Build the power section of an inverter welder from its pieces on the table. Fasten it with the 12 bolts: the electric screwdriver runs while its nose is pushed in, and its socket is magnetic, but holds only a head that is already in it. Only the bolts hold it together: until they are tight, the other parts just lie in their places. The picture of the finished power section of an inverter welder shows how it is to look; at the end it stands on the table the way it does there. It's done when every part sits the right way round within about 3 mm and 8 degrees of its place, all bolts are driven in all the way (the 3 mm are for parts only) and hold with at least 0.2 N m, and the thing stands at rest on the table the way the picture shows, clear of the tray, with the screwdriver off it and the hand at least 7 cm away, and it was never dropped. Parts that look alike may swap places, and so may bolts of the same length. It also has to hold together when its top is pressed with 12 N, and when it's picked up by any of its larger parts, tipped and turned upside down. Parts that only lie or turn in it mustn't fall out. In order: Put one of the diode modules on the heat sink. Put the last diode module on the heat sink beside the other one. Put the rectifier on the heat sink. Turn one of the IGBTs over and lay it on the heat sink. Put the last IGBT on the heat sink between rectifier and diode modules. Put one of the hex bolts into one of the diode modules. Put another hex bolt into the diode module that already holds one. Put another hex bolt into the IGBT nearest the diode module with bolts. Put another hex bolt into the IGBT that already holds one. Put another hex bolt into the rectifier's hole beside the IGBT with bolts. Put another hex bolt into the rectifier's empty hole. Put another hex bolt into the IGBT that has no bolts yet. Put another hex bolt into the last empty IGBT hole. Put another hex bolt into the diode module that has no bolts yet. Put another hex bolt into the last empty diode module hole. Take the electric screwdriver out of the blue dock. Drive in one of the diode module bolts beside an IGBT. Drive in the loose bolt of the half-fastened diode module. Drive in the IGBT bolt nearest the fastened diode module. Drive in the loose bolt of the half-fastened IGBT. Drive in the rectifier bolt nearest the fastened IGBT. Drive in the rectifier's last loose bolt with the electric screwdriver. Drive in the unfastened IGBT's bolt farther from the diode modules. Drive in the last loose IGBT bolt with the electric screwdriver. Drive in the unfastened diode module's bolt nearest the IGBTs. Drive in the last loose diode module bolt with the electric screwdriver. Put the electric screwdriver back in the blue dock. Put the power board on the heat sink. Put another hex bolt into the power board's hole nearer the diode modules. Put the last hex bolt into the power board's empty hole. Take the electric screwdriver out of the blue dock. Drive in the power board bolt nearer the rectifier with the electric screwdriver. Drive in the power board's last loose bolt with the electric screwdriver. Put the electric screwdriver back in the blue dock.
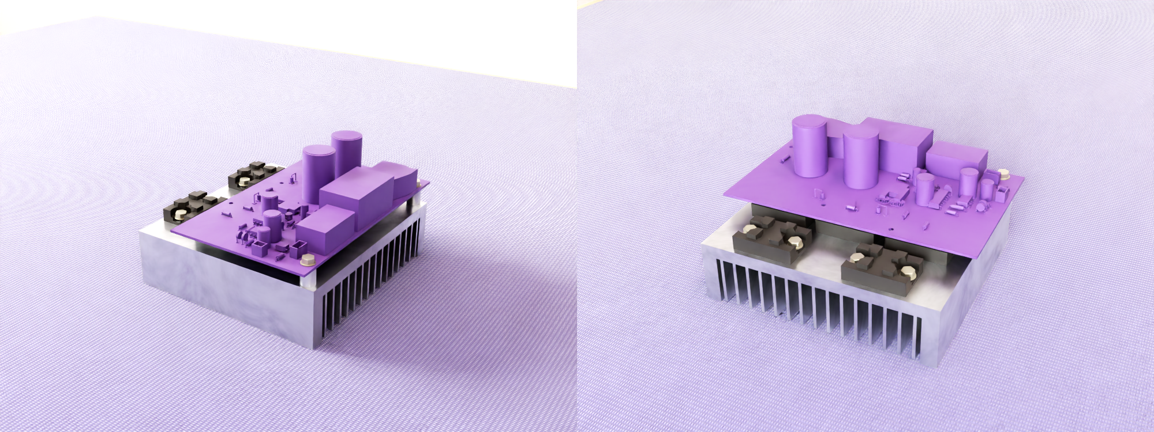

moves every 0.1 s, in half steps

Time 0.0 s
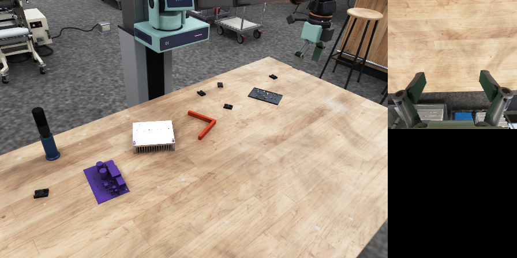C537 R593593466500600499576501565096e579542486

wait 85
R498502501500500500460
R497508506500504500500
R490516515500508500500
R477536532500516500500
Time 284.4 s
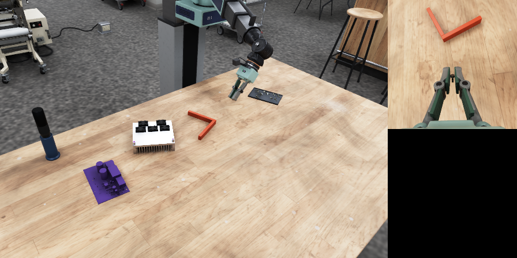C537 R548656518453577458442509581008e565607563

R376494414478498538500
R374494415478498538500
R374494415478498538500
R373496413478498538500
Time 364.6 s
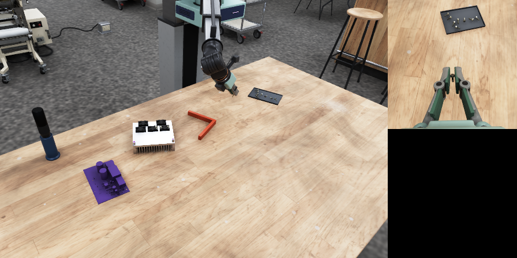C537 R545652521550574545573492433008e517606519

R374500424523552480500
R375500426522552478500
R375498426520554475500
R373498425517554474500
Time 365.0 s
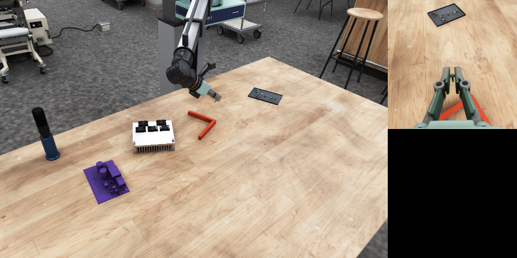C537 R526652508570562536550494414008e490612512

R371498421515554473500
R371498421515554473500
R371496421512554473500
R372494423508554470500
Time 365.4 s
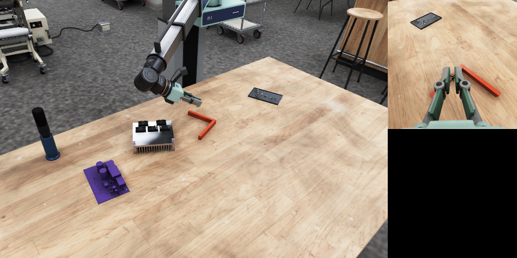C537 R506652496586548518522497403008e464619509

R373494422506554469500
R375496421504554470500
R372498421503554469500
R372500421501556469500
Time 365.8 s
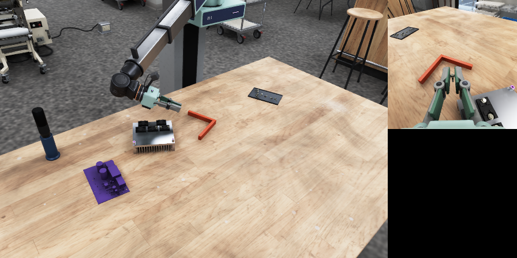C537 R486651483594533492493498400008e442626510

R372502421498556469500
R382508425496552472500
R397520436495544475500
R421528453496534481500
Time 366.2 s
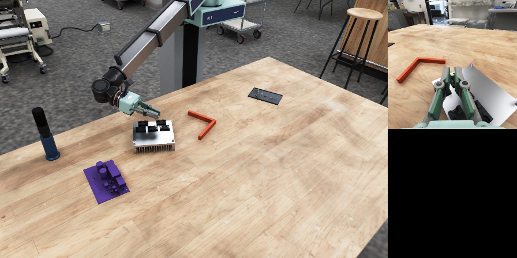C537 R468652471592518466465501406008e426635512

R452534472496522489500
R474532487
R491522496499506498500
hold
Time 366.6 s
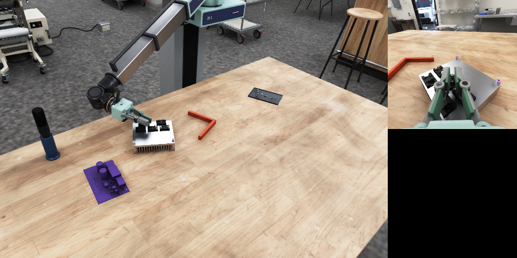C537 R462657468589512457456501410008e421642513

hold
R500500500
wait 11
R500502500
R499504498
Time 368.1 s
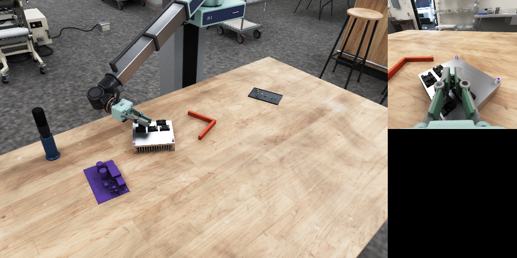C537 R461657468589513456456501410008e422642513

R499506498
R499508498
R500508500
R500508500
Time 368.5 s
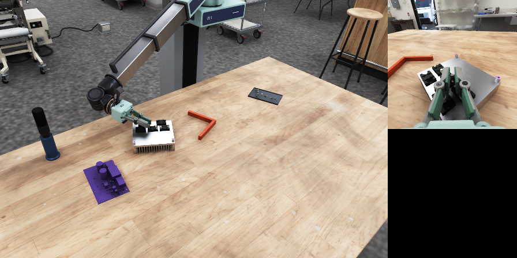C537 R461658467589512456456501410008e421643513

R500508500
R500508500
R500508500
R500508500
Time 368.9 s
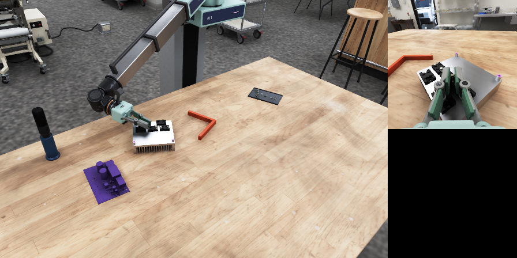C537 R461660467589512456456501410008e421645513

R500508500
R500508500
R500508500
R500510500
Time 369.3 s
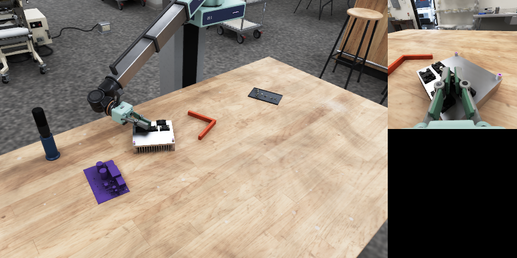C537 R461660467589512456456501410008e421646513

R500500500500500500500
hold
hold
hold
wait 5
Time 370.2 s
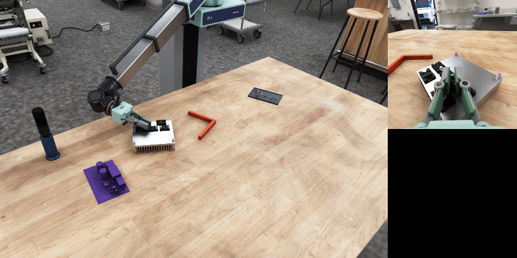C537 R461660467589512456456501410008e421645513

R500500500500500500514
R500500500500500500505
hold
hold
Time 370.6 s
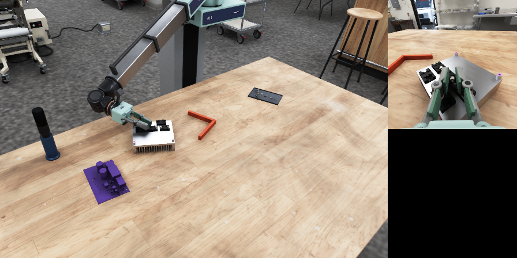C537 R461660468589512456456501410013e421645513

hold
hold
hold
hold
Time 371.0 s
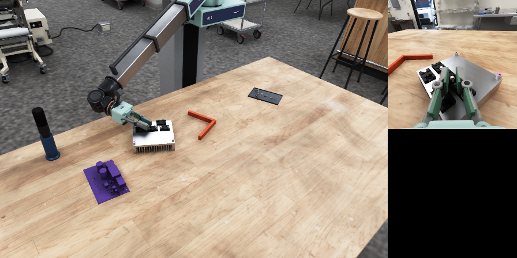C537 R461660468589512456456501410013e421645513

hold
hold
hold
hold
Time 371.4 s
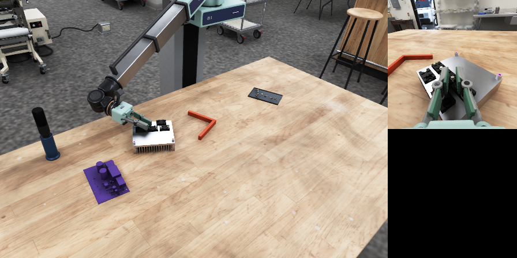C537 R461660467589512456456501410013e421645513

hold
hold
hold
hold
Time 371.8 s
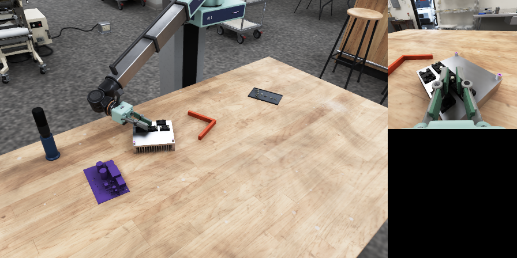C537 R461660467589512456456501410013e421645513

hold
hold
hold
hold
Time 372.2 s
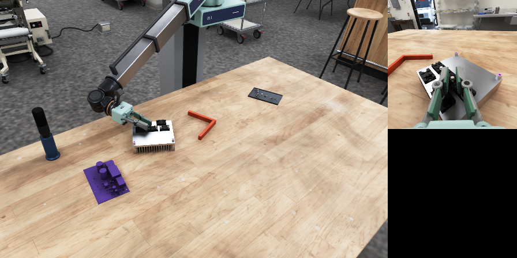C537 R461660467589512456456501410013e421645513

hold
hold
hold
hold
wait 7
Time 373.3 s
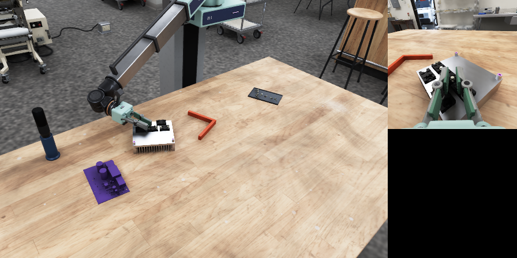C537 R461660467589512456456501410013e421645513

hold
hold
hold
hold
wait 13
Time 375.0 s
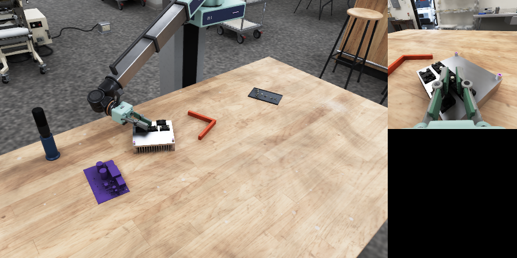C537 R461660467589512456456501410013e421645513

R500498500
R498488501
R505474504501498502503
R518456511505494509500
R540448521508486518500
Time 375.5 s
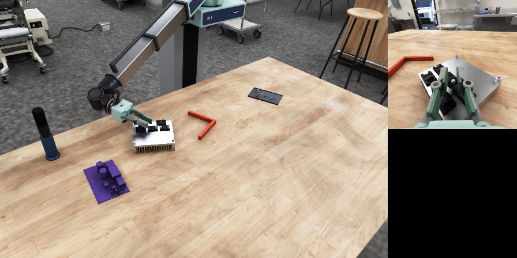C537 R462657468589513457457501410016e422642513

R568456540514474533496
R594472557517464546500
R613490569518458556500
R621498576517454562500
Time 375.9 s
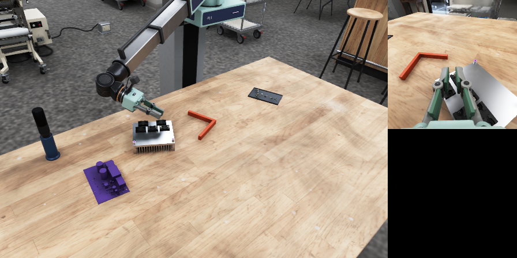C537 R475652476590535474472501404012e433626512

R621500581511452565500
R621502583507450565500
R618500583504450564500
R614502580500446562500
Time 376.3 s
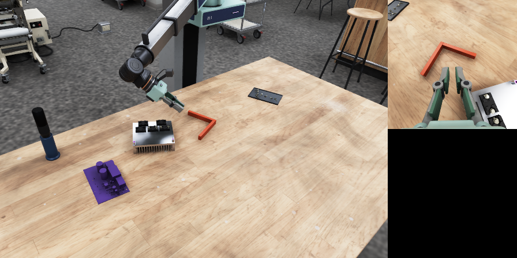C537 R491652487578562496494500400012e458610512

R610504576495442556500
R605506572492438551500
R601504565489434545500
R596500560486430540500
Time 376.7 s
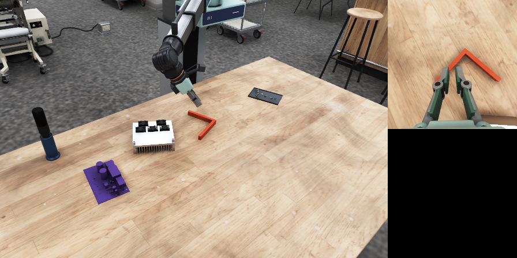C537 R509653499554583514525500403012e486601515

R590500557485426534500
R584500556483426528500
R579500554483424523500
R575500552483424519500
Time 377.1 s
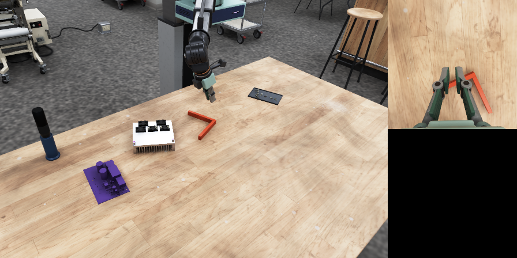C537 R524653509527593523565501424012e510596520

R574500550481422515500
R570502547482422513500
R568502547483422510500
R566502543483420507500
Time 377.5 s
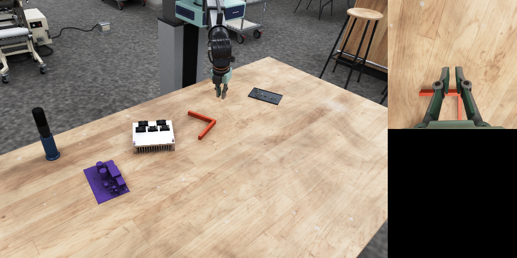C537 R535653517509597522591501458012e528595529

R565502541486420503500
R564502540488420502500
R560502537488420500500
R559500536488420500500
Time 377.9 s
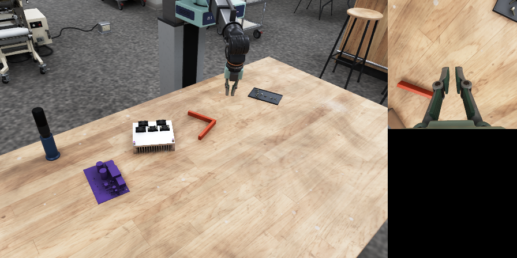C537 R545653523499599516600501500012e542594538

R556498535489420497500
R556498535489420497500
R554498534491418496500
R554500534494418497500
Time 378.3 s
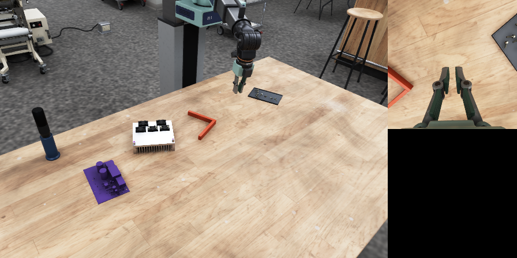C537 R554653529495599509590501543012e552593548

R554500534495418496500
R553500532495420496500
R552500531494420494500
R552500531496420493500
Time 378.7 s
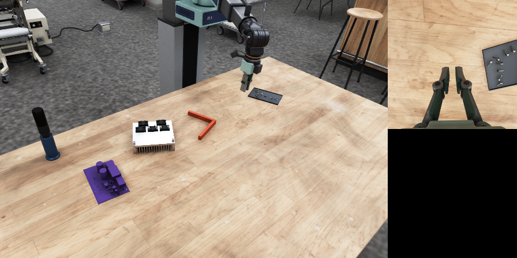C537 R561653533494600504567501574012e559593555

R553500530496418493500
R556502530498418492500
R557502532498418492500
R558502534499418494500
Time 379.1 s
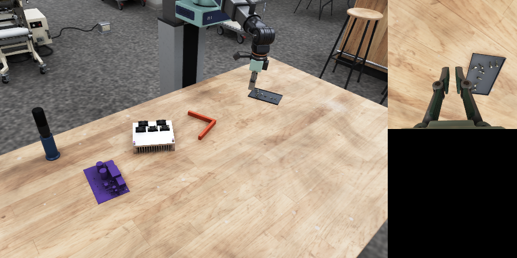C537 R571653538497600500523501597012e564593562

R554500534499420494500
R554498534501420493500
R554498534502420492500
R555500533502420492500
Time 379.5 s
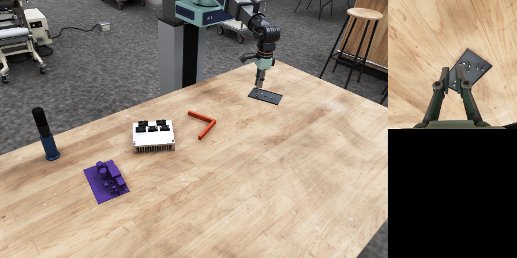C537 R579653544500600500479500598012e570593567

R554502531503420494500
R549510530503426494500
R538526527504438495500
R528546521502452496500
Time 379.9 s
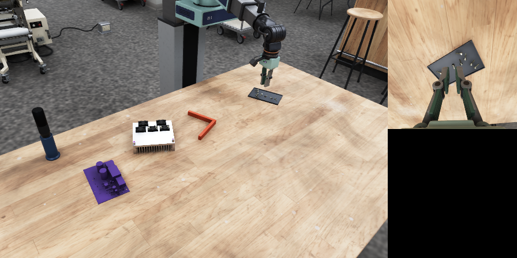C537 R587654549503600502442500581012e575594570

R518566515501468497500
R512574509
R506566506
R503546501500496500500
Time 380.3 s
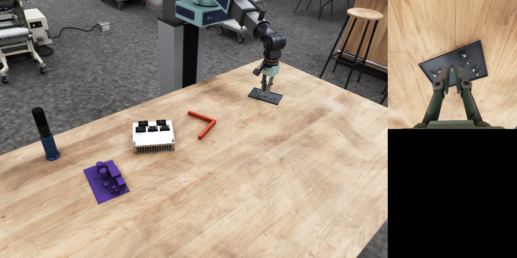C537 R590664550504600503431500573012e577603571

R500526500
hold
hold
hold
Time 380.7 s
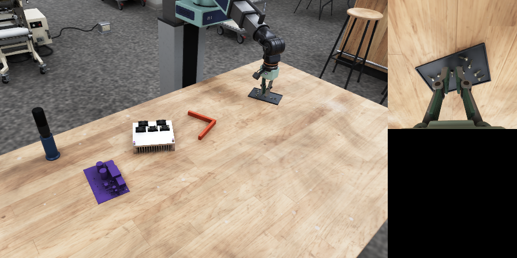C537 R590668551504600503430500572012e577606571

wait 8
R500502500502500499500
R502504499503500498500
R501506497503498498500
R501508497
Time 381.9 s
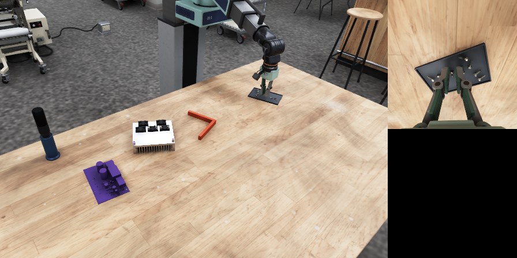C537 R590668550504600505430500572012e577606570

R502510499
R500512500
R500514500
R500516500
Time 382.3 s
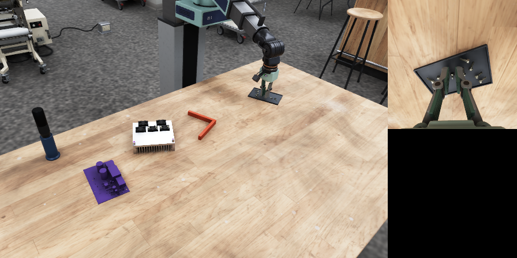C537 R590670550504600505430500571012e577608569

R500516500
R500516500
R500514500
R500500500
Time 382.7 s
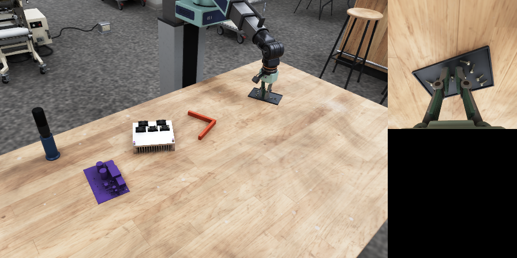C537 R590672550504600505430500571012e577609569

hold
hold
hold
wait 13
R500500500500500500488
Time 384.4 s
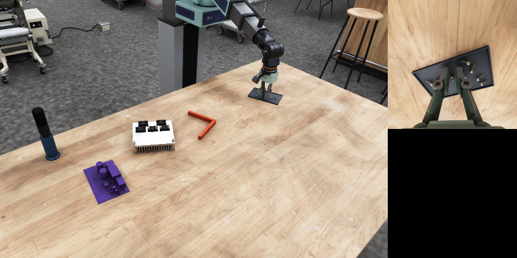C537 R590672550504600505430500571012e577609569

hold
hold
hold
hold
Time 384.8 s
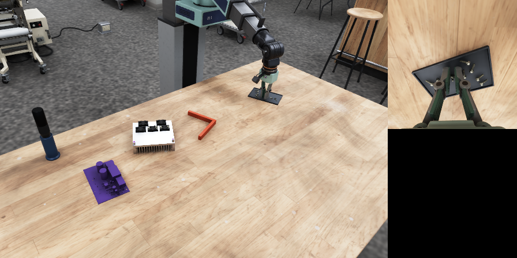C537 R590672550504600505430500571008e577609569

hold
R500498500
R500490500
R501474502
R501448502
R501424502
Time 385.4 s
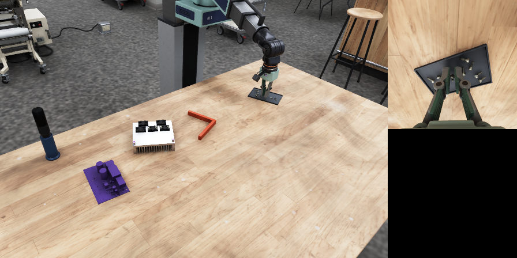C537 R590668550504600505430500571008e577606570

R498406501500502500500
R496400498500506500500
R490408494498516501500
R481424490499528503500
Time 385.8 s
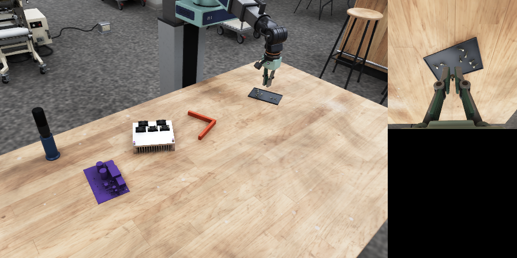C537 R590654550505600504432500573008e576593570

R470448483498544504500
R458470475498558504500
R451488470497570506500
R445496467498576508500
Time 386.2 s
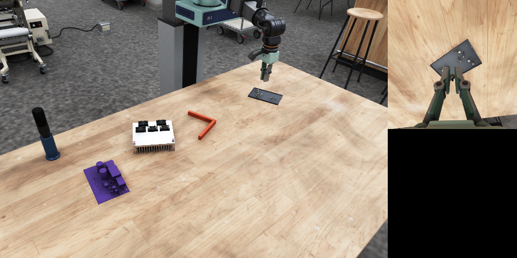C537 R584647547503600502455500589008e572588569

R446500466498580508500
R446502466498580508500
R446502466498580508500
R446500466500580509500
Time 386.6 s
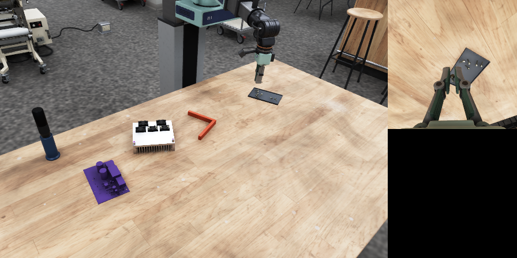C537 R575647542500600500497500600008e567588565

R445500464502582508500
R445498464502582508500
R446498466502582508500
R447498468503582510500
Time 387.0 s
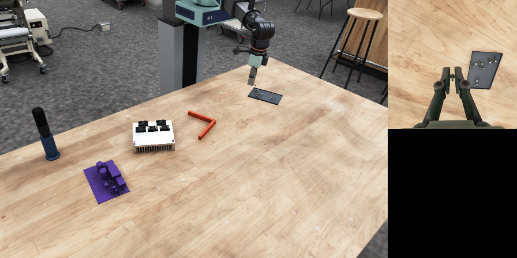C537 R567647536496600502540500592008e561588559

R448498469505582509500
R446498469504582507500
R443498468506580506500
R443500468507580505500
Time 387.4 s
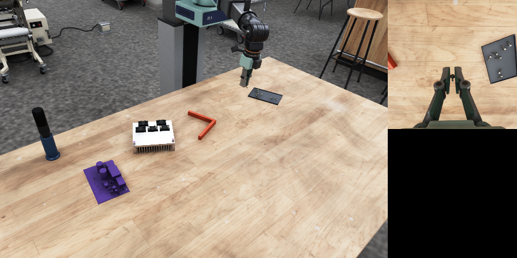C537 R558647531494600506576500565008e555588551

R444502465507580505500
R444502465509582504500
R441502464509582504500
R438500464511582503500
